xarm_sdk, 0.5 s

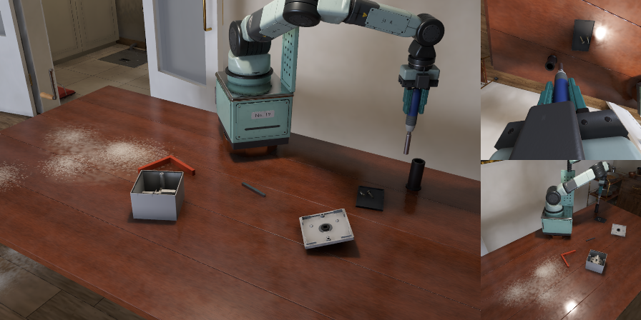R -369 391 270, -3 0 -100, 96 -28 -3, 29. Camera 419 1519 820, -21 -85 -49, -97 24 1
arm.set_servo_cartesian([-369.4, 391.0, 269.8, -178.2, 0.2, 73.9])
arm.set_gripper_position(267)

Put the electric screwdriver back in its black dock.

arm.set_servo_cartesian([-416.7, 393.2, 254.5, -177.7, 0.1, 79.9])
arm.set_gripper_position(3)
